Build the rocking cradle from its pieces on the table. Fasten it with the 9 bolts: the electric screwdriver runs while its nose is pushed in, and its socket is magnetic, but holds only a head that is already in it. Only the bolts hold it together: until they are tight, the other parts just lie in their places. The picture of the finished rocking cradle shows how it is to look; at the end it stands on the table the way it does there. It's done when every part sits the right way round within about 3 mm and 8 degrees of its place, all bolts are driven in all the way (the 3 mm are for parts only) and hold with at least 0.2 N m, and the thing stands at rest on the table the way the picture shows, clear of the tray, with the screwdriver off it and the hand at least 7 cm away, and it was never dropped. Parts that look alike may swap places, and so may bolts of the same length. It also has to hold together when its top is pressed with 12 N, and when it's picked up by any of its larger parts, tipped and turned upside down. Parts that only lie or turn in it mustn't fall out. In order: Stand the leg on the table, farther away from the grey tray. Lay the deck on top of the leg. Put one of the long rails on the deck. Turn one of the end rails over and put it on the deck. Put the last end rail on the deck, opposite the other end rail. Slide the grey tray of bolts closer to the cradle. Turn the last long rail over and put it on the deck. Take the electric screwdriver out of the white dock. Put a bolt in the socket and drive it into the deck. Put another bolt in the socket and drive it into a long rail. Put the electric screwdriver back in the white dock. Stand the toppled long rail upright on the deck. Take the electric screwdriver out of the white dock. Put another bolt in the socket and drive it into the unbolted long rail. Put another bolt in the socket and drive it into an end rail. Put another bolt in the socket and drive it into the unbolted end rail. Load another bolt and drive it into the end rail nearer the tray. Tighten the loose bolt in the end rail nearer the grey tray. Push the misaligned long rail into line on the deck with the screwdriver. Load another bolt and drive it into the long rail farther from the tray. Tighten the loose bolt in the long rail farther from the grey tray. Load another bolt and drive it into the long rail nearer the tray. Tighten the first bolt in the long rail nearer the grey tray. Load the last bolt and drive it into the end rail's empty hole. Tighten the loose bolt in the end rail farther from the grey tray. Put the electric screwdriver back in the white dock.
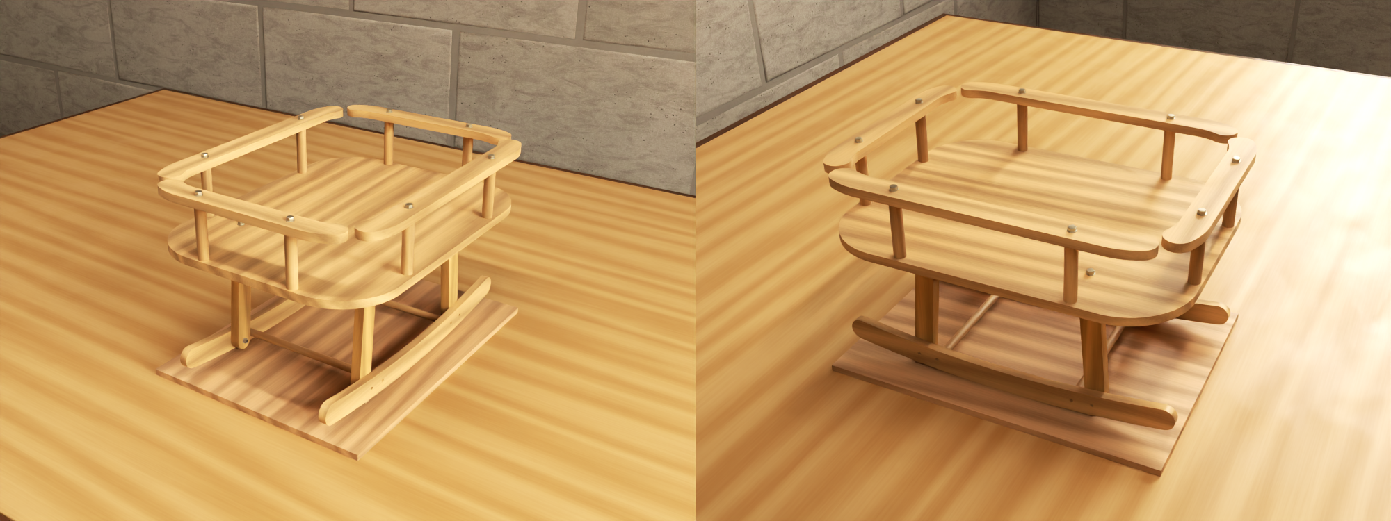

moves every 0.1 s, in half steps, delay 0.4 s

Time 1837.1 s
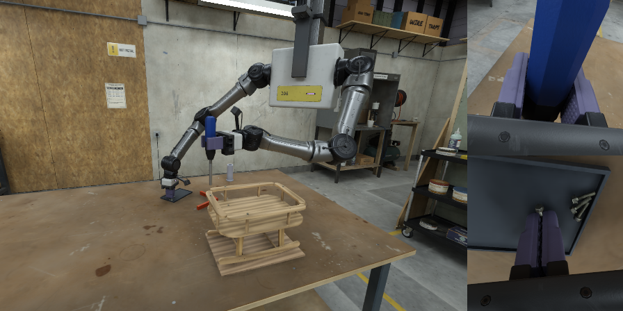C515 R416627515493600501481499402002e457528564 L474533419415501447447501585032e594542446

hold
hold
hold
hold
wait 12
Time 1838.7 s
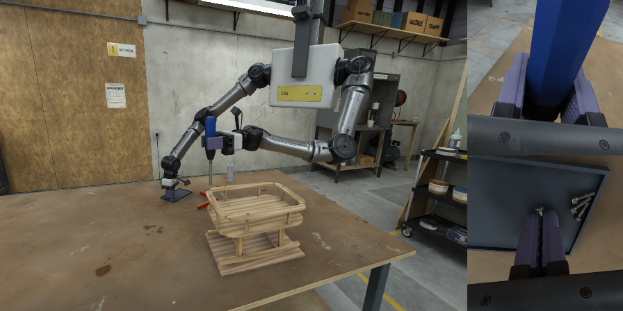C515 R416627515493600501481500402002e457528564 L474533419415501447447501585032e594542446

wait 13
R501494501 L503490506
R501476501 L505476514
R504456496494504497500 L510462534500502500500
R512444489486508491500 L513456556
R536444483477516483500 L521466573500502500500
R561448474468522475500e491468558 L522480586e509524533
R579454468464524470500 L522488589500502500500
R585460465463524469500 L520490590
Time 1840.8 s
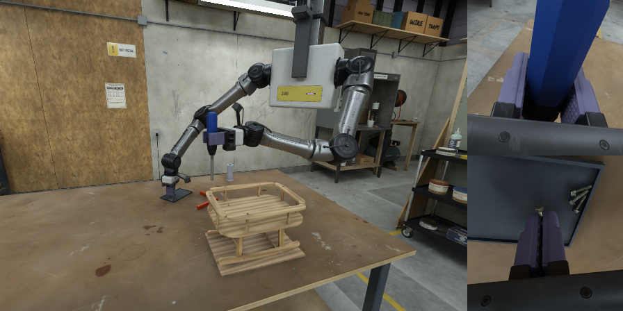C515 R417622515493600500480498402002e456525568 L475529423415501447447501585032e595542445

R589464464465524467500 L523494590499502501500
R591468463469522466500 L525500592
R588468463470520465500 L526508590501502501500
R588464463470520465500 L525514589
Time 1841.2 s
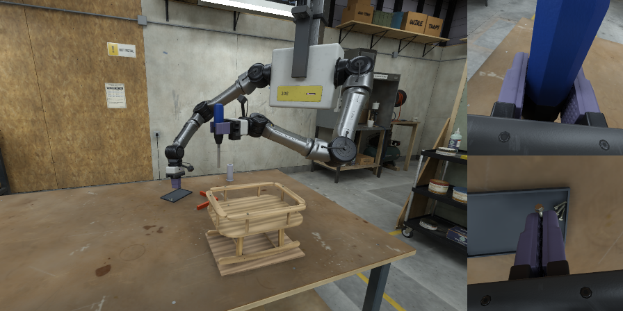C515 R426612511505598482468485407002e454519580 L479524438414502448448501586032e597546450

R591464463472518466500 L521522584500502500500
R591468460473516465500 L518532576500504500500
R588470457473516462500 L515538554
R588468457475514461500 L511540533
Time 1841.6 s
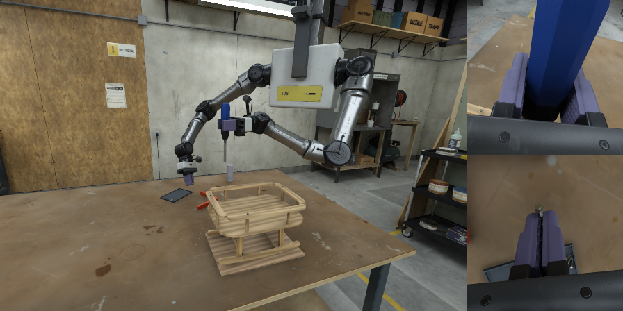C515 R447603502524586455445473421002e456518588 L485524460414501450450501586032e598551460

R587466458476512462500 L505528517
R588462460476512459500
R584458461478510458500e549546503
R577452462479508459500
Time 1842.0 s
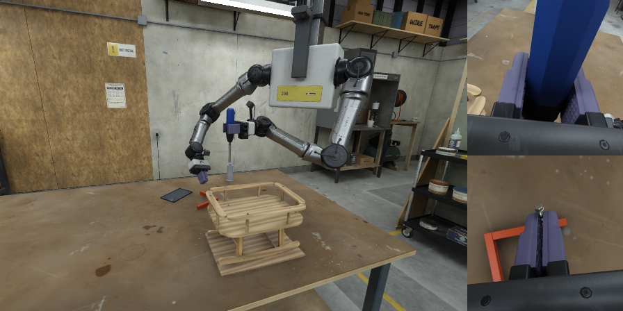C515 R464597495535569437431474433002e462523592 L489529475413501451451500587032e602556470

R557452467482504465500
R535458476485502475500 L500500500
R516472488491502484500
R504488496
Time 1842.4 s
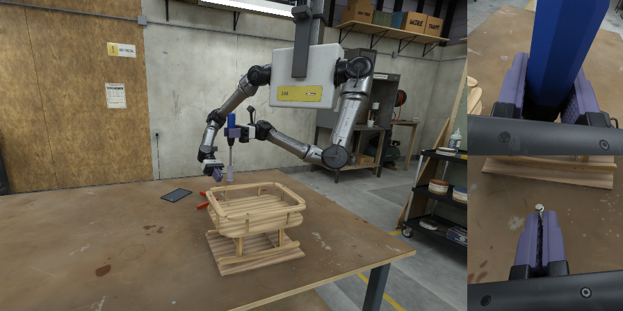C515 R485588485547541422418488444002e472533594 L490534478413501452452500587032e604557472

R500496500
hold
hold
R500502500
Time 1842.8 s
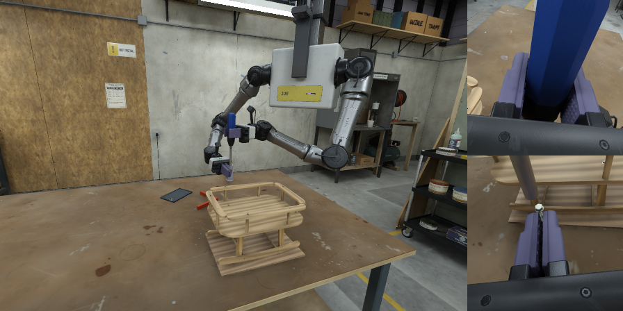C515 R494580480551523417415499447002e478538594 L490534478413501452452500587032e604557472

hold
hold
hold
hold
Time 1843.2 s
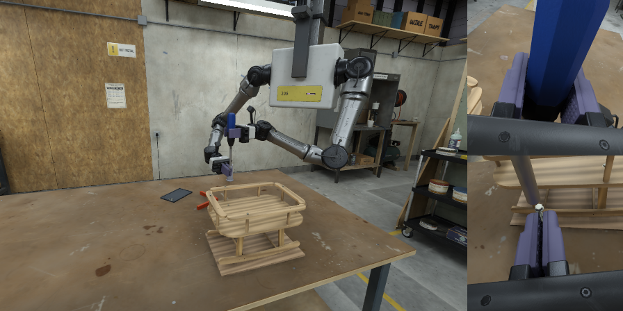C515 R494579480551523417415500447002e479539594 L490534478413501452452500587032e604557472

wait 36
R500494500
R501488504499500499500
R501486504
R501486501
R500486500
R500484500
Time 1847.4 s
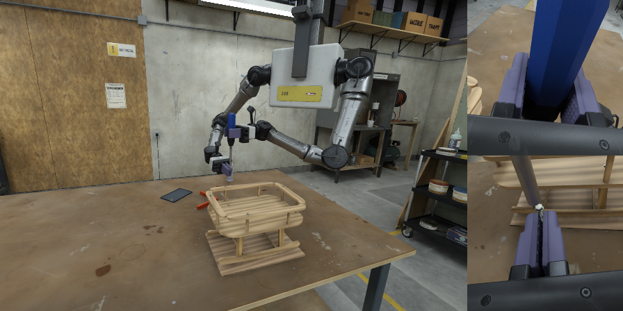C515 R494578480551522417415499447002e478538594 L490534478413501452452500587032e604557472

R500484500497500500508
R499484499
R499488499
R499492499
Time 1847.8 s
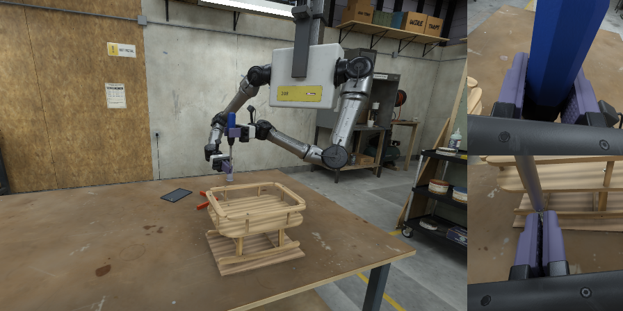C515 R494576481551522417415500447003e478537595 L490533478412501452452500588032e603557472

R500494497493500495500
R499494496482500489500
R500494494475500485500
R502498496474500483500
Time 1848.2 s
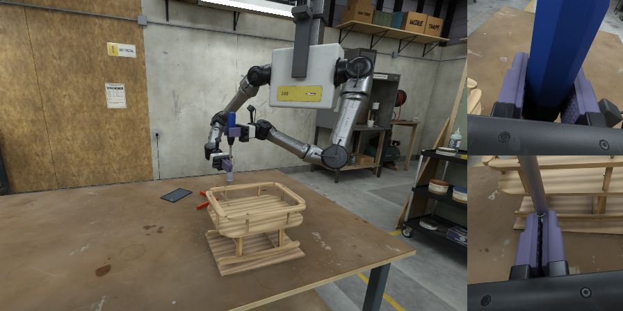C515 R494574481551522417415499447002e477536596 L490533478412500452452500588032e603557472

R500496497481500488500
R499496499
R499502499
R500506500
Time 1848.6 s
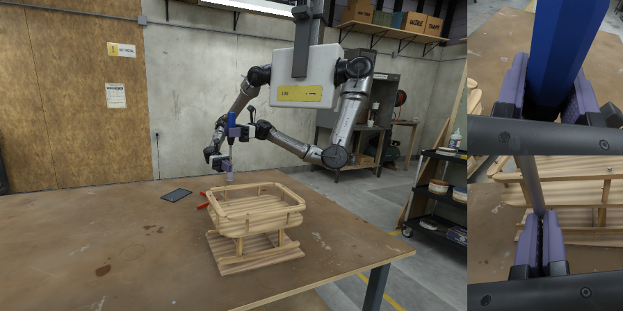C515 R494574480552508415415499447003e484541595 L490533478413501451451500587032e603557472

R503504500
hold
R499500499
hold
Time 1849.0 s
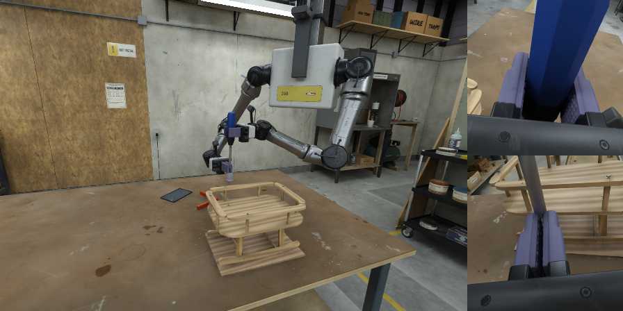C515 R494575480552501415415499448003e489545593 L490533478413500451451500587032e603557472

hold
R500498500
hold
hold
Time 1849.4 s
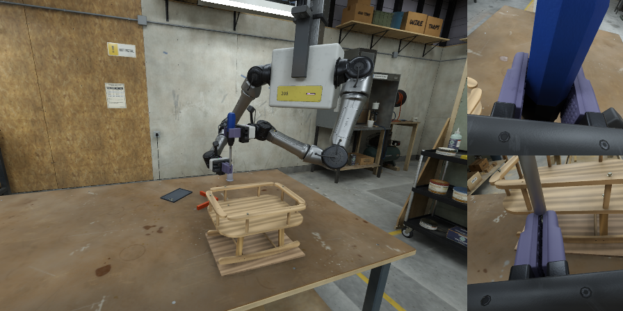C515 R494575480553501415415499447002e489546593 L490534478413501451451500587032e604557472

hold
hold
hold
hold
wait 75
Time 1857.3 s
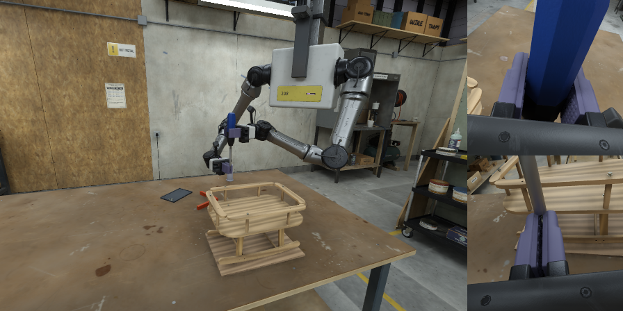C515 R495575480553501415415499447002e489546593 L490534478413501452452500587032e604557472

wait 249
R499500499
R499502499500500500520
hold
R499502501
hold
hold
hold
hold
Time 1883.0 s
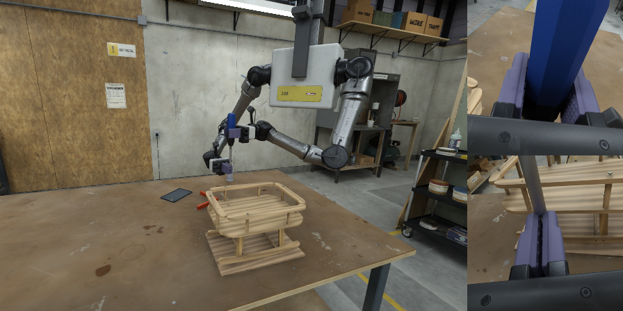C515 R495575480553501415415499447002e489546592 L490534478413501451451500587032e604557472

R495502507
R488504516
R485504522
R486504521 L499496499
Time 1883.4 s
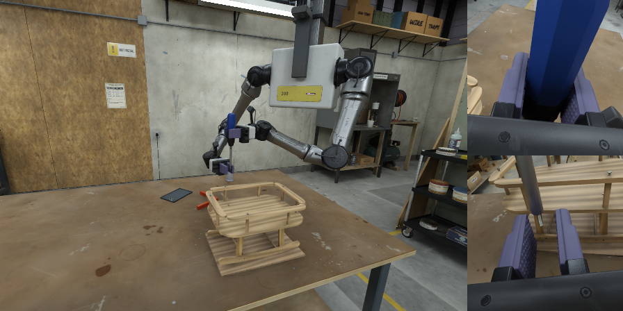C515 R494576480553501415415499447022e489546593 L490534478413501452452500587032e604557472

R492504512 L498484491
L498468480
R495492488496510498500 L496458455
R495482474494522497500 L495456426
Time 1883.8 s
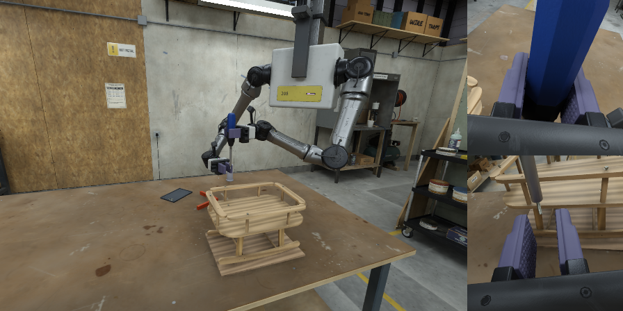C515 R492576483553501415415499447022e489545594 L490534478413501452452500587032e604557472

R506474451493528495500 L494462411
R517468427490530495500 L491470405
R522460415489532497500e546536458 L490480401
R523458413492532497500 L489484396
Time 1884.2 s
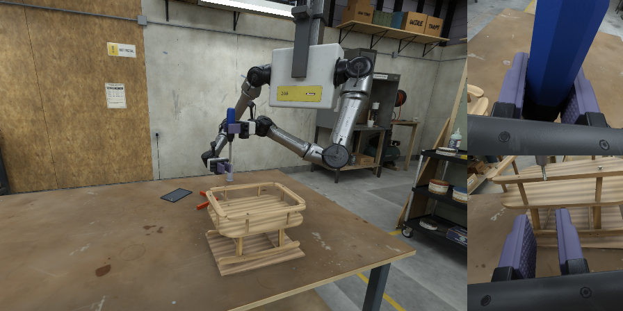C515 R491576483548499412412499452022e490545595 L489527471413501452452500587032e602555468

R525460418492530497500 L489490399
R527464420490532498500 L490496403
R527476440492530500500 L491504405
R520490465492528500500 L491508402
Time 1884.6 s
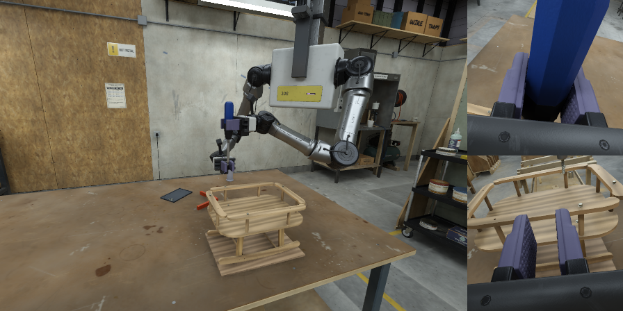C515 R494569470530492405405499470022e500552590 L488522453412501452452500588032e602550454

R508500488494518500500 L490510403
R502502496 L491514402e504476469
R496500498500502500500 L487520403
R497498500 L487528409
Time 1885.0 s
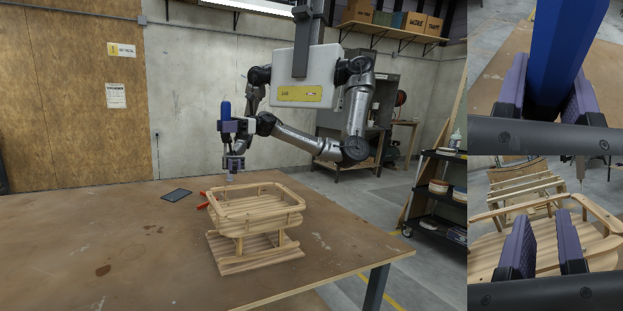C515 R500562453505485401400499495022e514559578 L485522429413501451451500587032e603544442

L492540423
L494550437
L494552464
L496546487
